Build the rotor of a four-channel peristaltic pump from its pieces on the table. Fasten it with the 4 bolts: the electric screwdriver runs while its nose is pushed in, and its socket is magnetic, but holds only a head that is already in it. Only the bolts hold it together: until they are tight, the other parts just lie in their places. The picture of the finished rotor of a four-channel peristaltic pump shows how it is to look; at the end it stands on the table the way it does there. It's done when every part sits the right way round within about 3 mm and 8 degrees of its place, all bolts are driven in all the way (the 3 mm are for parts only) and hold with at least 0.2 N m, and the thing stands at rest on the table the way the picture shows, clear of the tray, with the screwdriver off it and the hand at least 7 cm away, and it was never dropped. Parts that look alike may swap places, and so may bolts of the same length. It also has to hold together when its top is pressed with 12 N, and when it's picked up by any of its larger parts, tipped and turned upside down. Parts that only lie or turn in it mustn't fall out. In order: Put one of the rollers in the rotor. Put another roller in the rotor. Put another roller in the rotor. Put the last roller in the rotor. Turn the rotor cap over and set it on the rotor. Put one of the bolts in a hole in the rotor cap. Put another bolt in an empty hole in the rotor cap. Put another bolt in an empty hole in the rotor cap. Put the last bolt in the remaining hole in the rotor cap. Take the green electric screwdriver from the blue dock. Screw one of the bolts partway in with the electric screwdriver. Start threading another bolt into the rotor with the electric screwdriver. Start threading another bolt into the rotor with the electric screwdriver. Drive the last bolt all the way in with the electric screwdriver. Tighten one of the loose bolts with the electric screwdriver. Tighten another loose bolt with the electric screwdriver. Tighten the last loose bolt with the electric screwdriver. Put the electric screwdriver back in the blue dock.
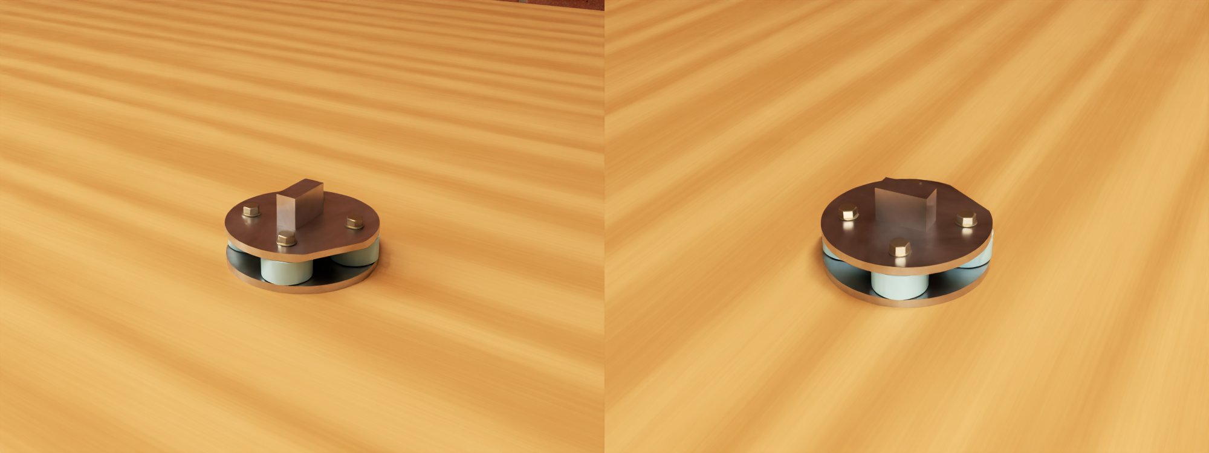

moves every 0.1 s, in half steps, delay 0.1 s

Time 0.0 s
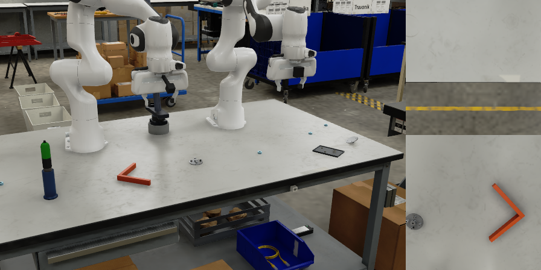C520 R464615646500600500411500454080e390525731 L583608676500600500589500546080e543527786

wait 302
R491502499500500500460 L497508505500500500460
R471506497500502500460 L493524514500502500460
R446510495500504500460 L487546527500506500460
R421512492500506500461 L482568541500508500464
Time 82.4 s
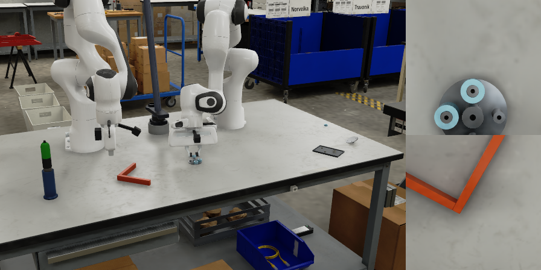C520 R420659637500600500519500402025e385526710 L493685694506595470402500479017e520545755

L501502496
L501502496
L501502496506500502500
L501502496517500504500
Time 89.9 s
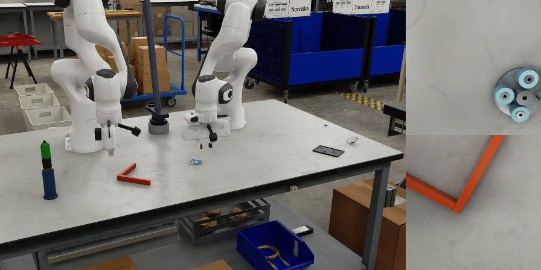C520 R420659637500600500519500402025e384526710 L507675696499600499406499466032e541537762

L608498537501464498500
L605500537501464498500
L605500537500464500500
L605500537500464500500
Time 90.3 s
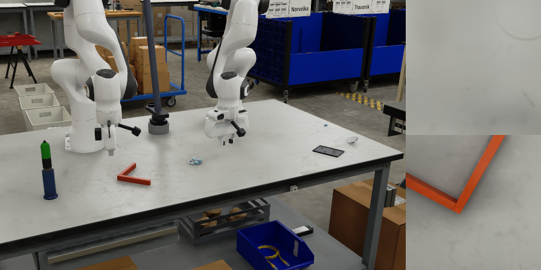C520 R420659637500600500519500402025e385526710 L529674705500600499419499442032e545533771

L603500536501464498500
L602498538503464499500
L600498541502462501500
L601498544500462500500
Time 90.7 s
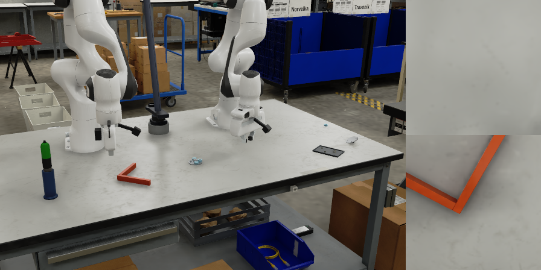C520 R420659637500600500519500402025e385526710 L552674713500600499437499422032e550531777

L600500546501464498500
L602500549501464498500
L601498551501464498500
L596498558501464498500
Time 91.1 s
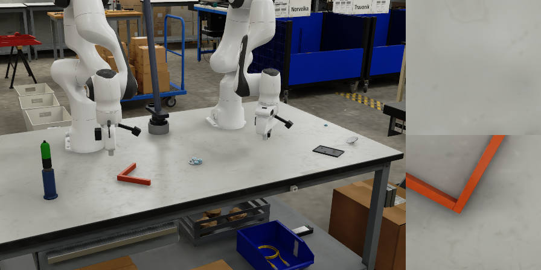C520 R420659637500600500519500402025e385526710 L573674723499600499461499408032e554530782

L591500562501464498500
L589498568500462500500
L588496569500464500500
L584496572501464498500
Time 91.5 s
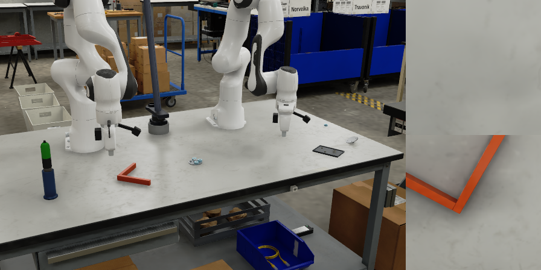C520 R420659637500600500519500402025e385526710 L593674737500600499488499401032e558529787

L583496573501464498500
L579494575501464498500
L578496577501464498500
L575498582502462501500
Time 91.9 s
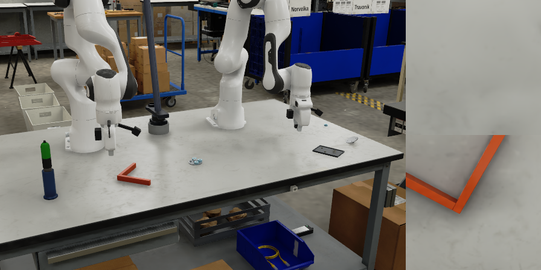C520 R420659637500600500519500402025e385526710 L611673753500600499515499401032e561529792

L574498586502462501500
L572494587501464498500
L570494586501464498500
L567494586500464500500
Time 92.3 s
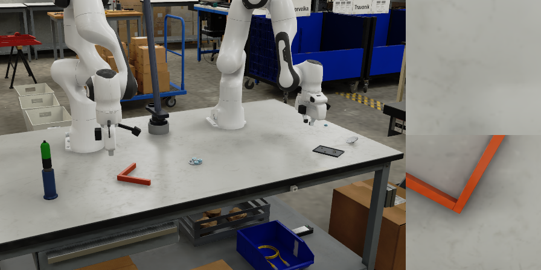C520 R420659637500600500519500402025e385526710 L627673771500600499541499409032e566530797

L570494586500464500500
L570498586501464498500
L568502585501464498500
L565502583501464498500
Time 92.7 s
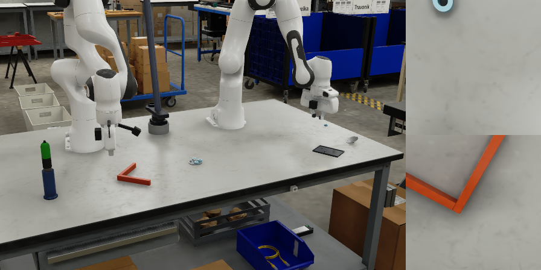C520 R420659637500600500519500402025e385526710 L641672790500600499564499423032e571532801

L561506575501466498500e534518506
L549514560500472500500
L536520544500480500500
L522522525501488498500
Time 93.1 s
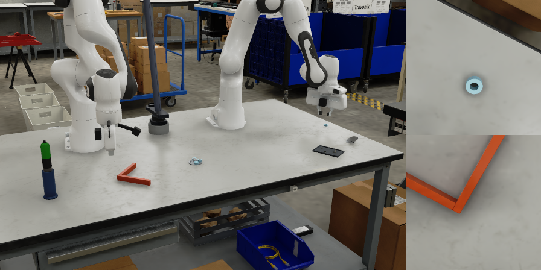C520 R420659637500600500519500402025e385526710 L653673806500600499581500441032e578536804

L509522508
hold
hold
L498500499
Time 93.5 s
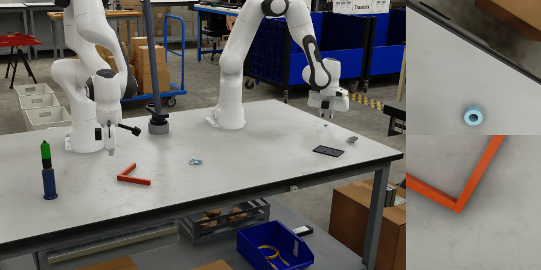C520 R420659637500600500519500402025e385526710 L656677810500600499584499446032e583539804

hold
L500500500
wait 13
L500502500
L500514500
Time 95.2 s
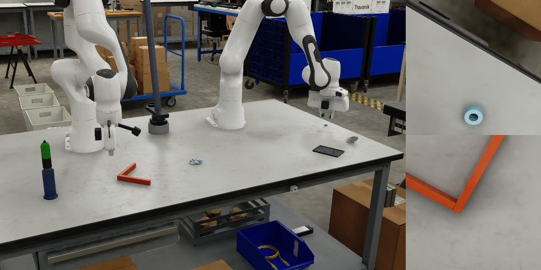C520 R420659637500600500519500402025e385526710 L656677809501600500584499446032e583539804

L498528499
L498534499
L499532497
L501526498
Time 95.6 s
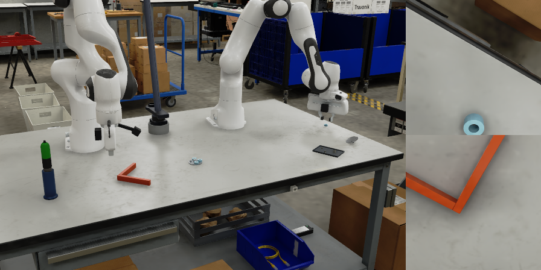C520 R420659637500600500519500402025e385526710 L656682809500600500584499446032e586541804

L501522498
L502516501
L500512500
L500506500
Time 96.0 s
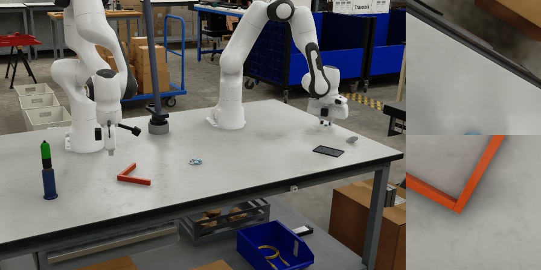C520 R420659637500600500519500402025e385526710 L656687809500600500584499446032e590545804

L500504500
hold
L500500500502500501468
hold
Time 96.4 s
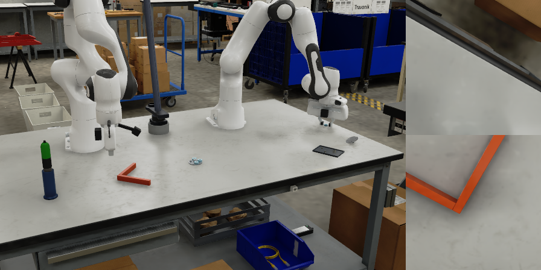C520 R420659637500600500519500402025e385526710 L656688809501600500584499446032e591545804

L500500500500500500500
hold
hold
hold
